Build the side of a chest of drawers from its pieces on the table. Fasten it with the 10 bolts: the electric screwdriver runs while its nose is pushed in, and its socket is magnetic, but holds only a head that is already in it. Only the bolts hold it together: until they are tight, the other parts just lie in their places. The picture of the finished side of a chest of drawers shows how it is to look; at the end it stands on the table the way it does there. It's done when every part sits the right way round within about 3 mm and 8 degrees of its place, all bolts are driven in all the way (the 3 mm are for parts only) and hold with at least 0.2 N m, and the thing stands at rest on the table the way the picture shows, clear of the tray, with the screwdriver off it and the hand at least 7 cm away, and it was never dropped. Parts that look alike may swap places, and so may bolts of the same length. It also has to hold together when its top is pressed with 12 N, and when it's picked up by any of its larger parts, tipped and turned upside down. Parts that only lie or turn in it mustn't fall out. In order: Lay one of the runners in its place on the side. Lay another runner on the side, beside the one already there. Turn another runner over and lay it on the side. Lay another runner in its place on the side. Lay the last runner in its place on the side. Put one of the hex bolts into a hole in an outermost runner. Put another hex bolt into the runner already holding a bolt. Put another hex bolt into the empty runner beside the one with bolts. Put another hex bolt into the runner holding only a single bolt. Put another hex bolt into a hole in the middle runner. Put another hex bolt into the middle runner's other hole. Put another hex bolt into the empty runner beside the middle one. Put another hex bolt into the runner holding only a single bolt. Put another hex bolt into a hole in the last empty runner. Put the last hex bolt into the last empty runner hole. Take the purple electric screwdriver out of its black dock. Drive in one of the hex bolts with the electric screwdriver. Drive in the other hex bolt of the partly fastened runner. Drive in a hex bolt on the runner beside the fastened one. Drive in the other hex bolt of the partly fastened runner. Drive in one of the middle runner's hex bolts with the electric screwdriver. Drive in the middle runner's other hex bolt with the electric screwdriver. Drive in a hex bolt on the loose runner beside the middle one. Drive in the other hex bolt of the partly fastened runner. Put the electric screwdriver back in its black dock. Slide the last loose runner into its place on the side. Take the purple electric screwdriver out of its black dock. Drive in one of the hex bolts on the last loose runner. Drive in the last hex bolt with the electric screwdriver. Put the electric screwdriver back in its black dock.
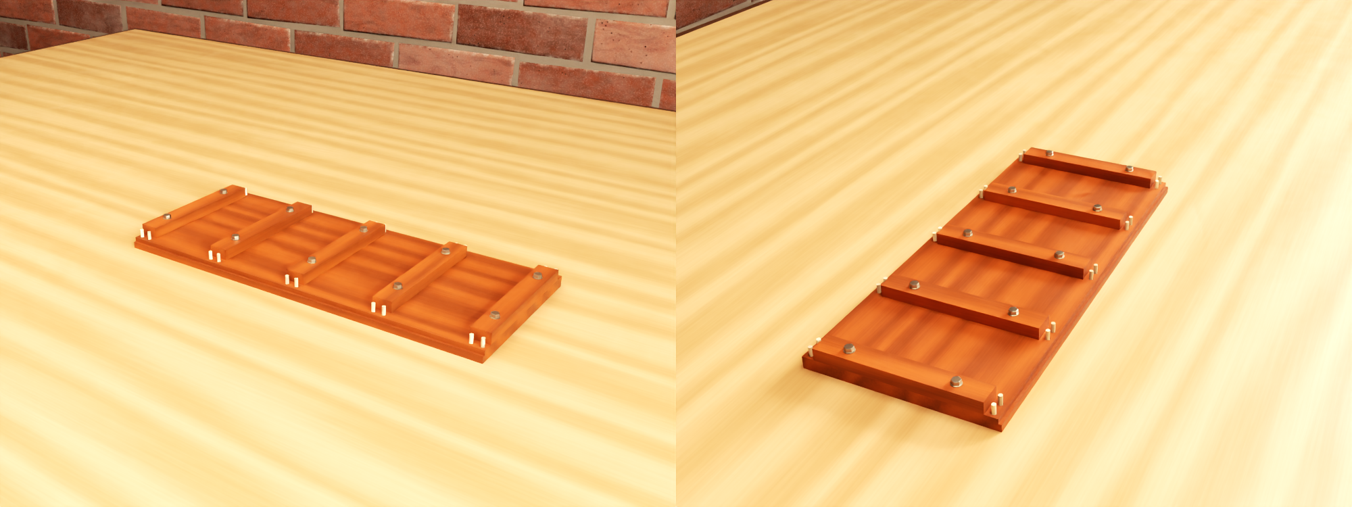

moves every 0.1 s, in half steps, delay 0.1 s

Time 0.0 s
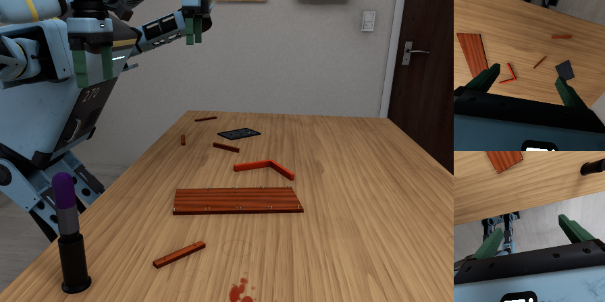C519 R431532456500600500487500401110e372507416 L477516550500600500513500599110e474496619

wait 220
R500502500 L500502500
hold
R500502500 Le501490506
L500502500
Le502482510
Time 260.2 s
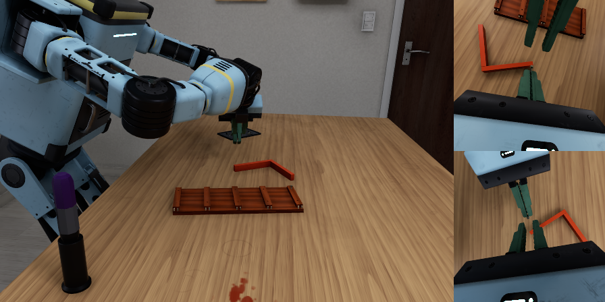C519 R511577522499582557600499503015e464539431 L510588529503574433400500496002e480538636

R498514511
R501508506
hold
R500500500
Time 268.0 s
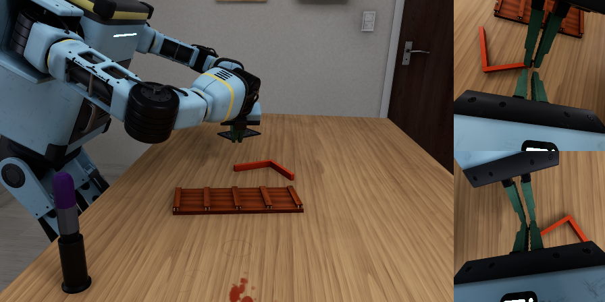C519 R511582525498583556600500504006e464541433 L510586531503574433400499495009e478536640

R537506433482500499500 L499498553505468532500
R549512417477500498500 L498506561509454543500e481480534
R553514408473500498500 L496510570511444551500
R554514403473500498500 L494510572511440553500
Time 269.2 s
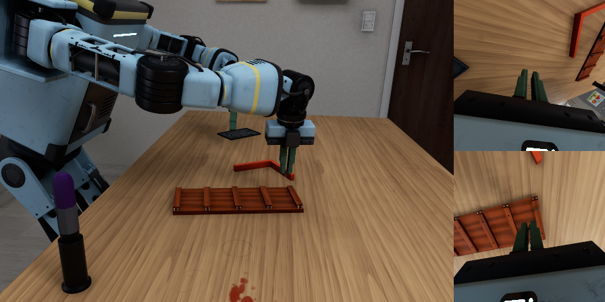C519 R542590468499600507600500505006e471527436 L507591576494587452504452412009e462526661

R520524464487500498500 L494510574519430539500
R510530488 L494510574519430537500
R502526498 L494510574521430537500
R500514500 L496508574520432535500
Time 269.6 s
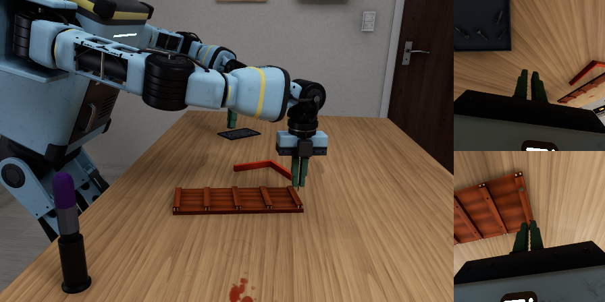C519 R545595461500600499600500504006e472529440 L506593592491591460560473425009e457523665

L497508567519436529500
L496510558516444524500
R500500502 L494516538511462516500
L497522521508478509500
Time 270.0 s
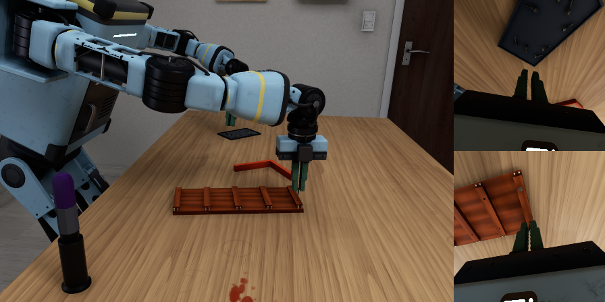C519 R545596461500600500600500504006e472529440 L505595605488594467590496457009e453521668

L501522508
L500518502
hold
hold
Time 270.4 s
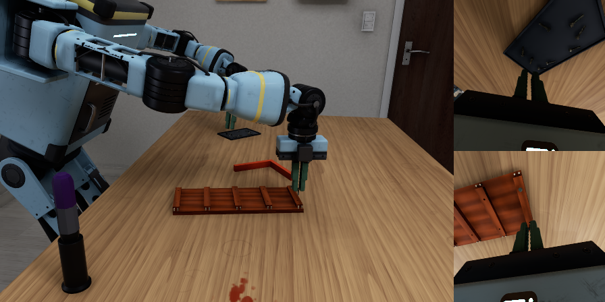C519 R546596461500600500600500504006e472529440 L505599607488594468593500462009e453522667

L500500500
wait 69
L500502500
R500502500 L500508500
R500506498 L500516500
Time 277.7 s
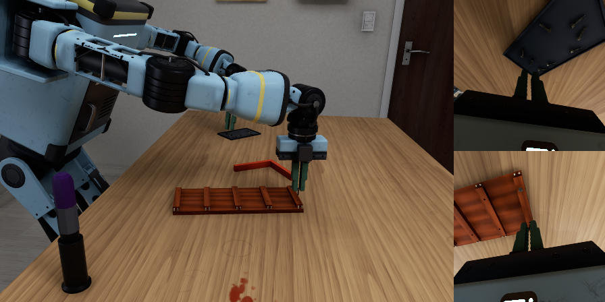C519 R545596461500600500600500504006e472529440 L505600607488594468592499462009e453523667

R500510498 L500520500
R500514498500500502500 L502520500
R500512498 L500518500
R500508498 L500516502
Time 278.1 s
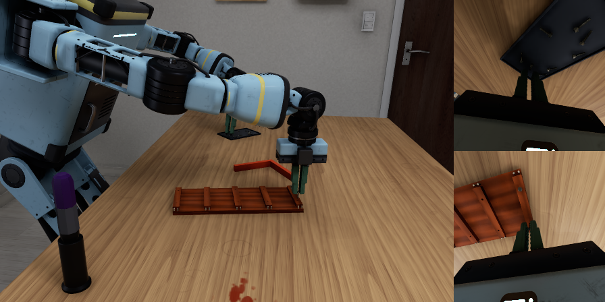C519 R545599461499600500600501504006e472530441 L505604607488594468593500462009e454524667

R500504500 L500510502
R500504502 L500504500
hold
R498502500
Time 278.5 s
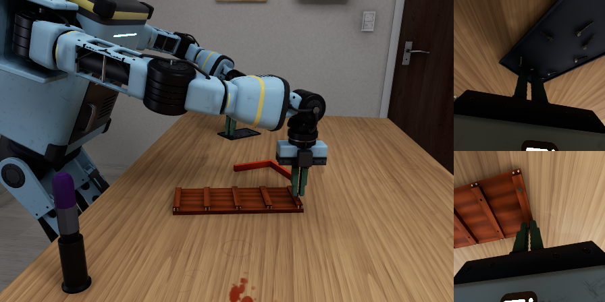C519 R545599461499600500600501504006e472531441 L505605607488594469592499462009e454525666

hold
R500500498
R502500498
R504500499
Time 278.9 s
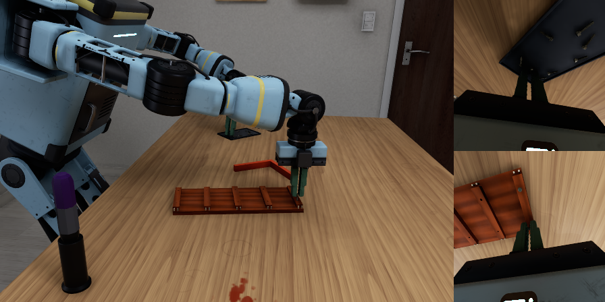C519 R545600461499600500600501505006e472531441 L505605607488594469592499462009e454525666

R502500502
hold
R500502502
R498504500
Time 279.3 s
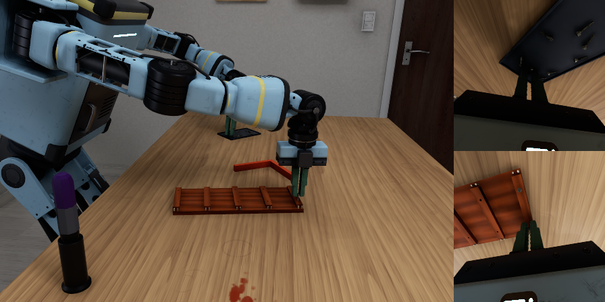C519 R546600461499600500600501504006e473531442 L505605607488594469592499462009e454525666

hold
hold
hold
L500502500500500500491
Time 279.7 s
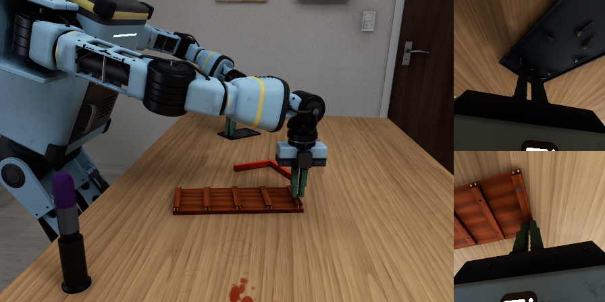C519 R545600461499600500600501505006e472531441 L505605607488594469592499462009e454525666

hold
hold
hold
hold
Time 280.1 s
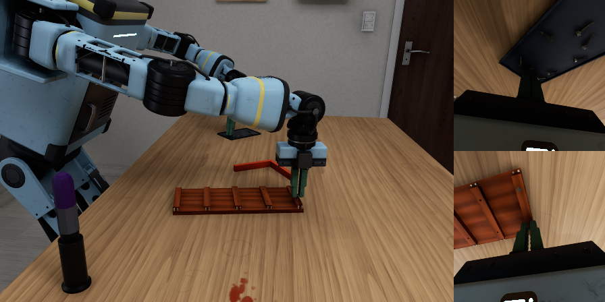C519 R545600461499600500600501504006e472531441 L505605607488594469592499462002e454525666

R500500500
hold
hold
hold
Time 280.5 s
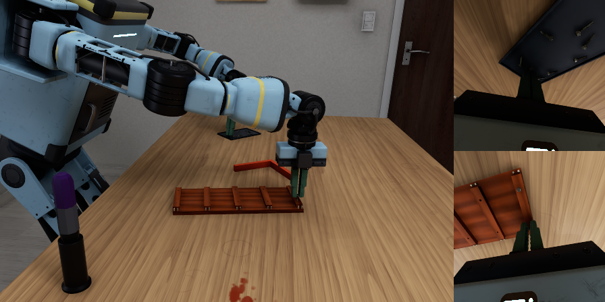C519 R545600461499600500600501505006e472531441 L505605607488594469592499462002e454525666

hold
hold
hold
hold
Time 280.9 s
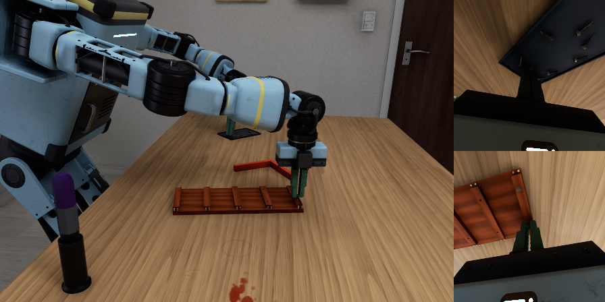C519 R545600461499600500600501504006e472531441 L505605607488594469592499462002e454525666

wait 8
R500504500
R500508500
R500508500
R500506500500500500514
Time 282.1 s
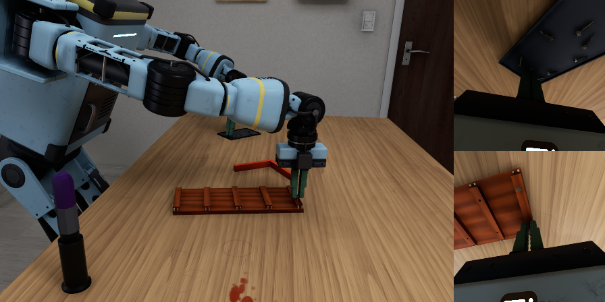C519 R545601461499600500600501504006e472532442 L505605607488594469592499462002e454525666

R500504500500500500509
hold
hold
R500498502 L500498500
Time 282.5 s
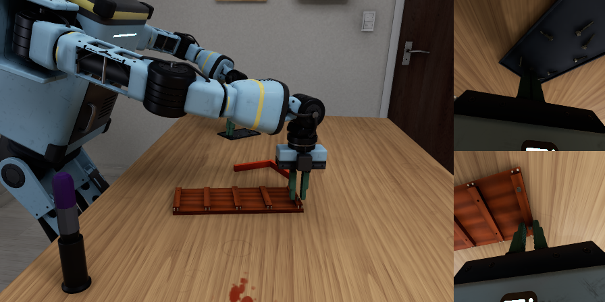C519 R545602461499600500600501504015e472532442 L505605607488594469592499462002e454525666

R500488502 L500490500
R500478502e500482490 L500478498498502500500e500486502
R497466505502500500500 L499466492498508498500
R490462514506500501500 L501462480495518493500
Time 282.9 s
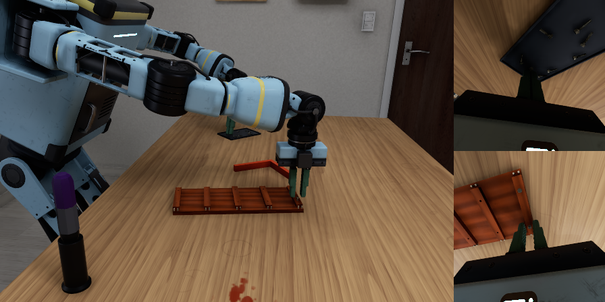C519 R545598461500600500600500504015e472529440 L505602607487594468592499461002e454522667

R481468532510500500500 L503472459489536486500
R474478547514500500500 L504482438484554476500
R467484554516500501500 L505490424483566470500
R465482559518500501500 L507490420482570467500
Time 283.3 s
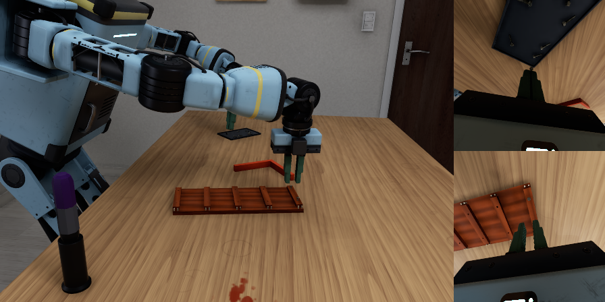C519 R541592469500600508600500505015e470529434 L506596597489593464574483435002e457524665

R464482561518500501500 L506490418481572463500
R464482561519502503500 L507490420481572461500
R464482561519500503500 L506488418481570461500e530510475
R466480561518500501500 L507490420483570460500
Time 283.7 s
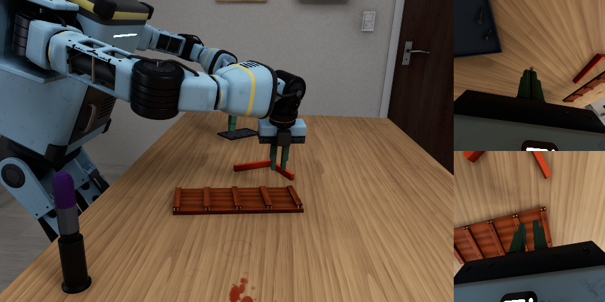C519 R533588482499598521600500504015e467531431 L507594579493590456524459412002e463527659

R466482561518500501500 L507490420485568458500
R466482563518500501500e495506493 L506490418484568456500
R464480561516500501500 L507490420486568454500
R464480561518500501500 L507490420486566454500
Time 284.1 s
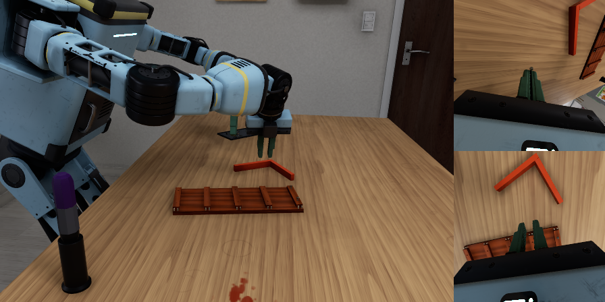C519 R526584495499594534600500504015e466533429 L508592561496586449464451421002e470531652

R464480561518500501500 L507490420486566452500
R466480561518500501500 L507490420487564449500
R465478559518500501500 L506490418489564449500e533510456
R465482559518500501500 L507490420489562449500
